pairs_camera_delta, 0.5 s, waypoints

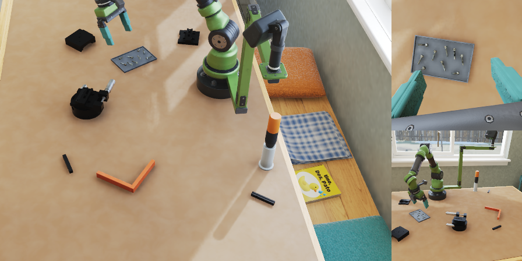R -279 -348 2080, 28 80 53, -55 59 -59, 94. Camera 1354, 4 -71 -70

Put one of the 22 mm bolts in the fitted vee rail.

position x=+20 y=-9 z=+37 rotation rx=-2.9 ry=+3.8 rz=+1.4
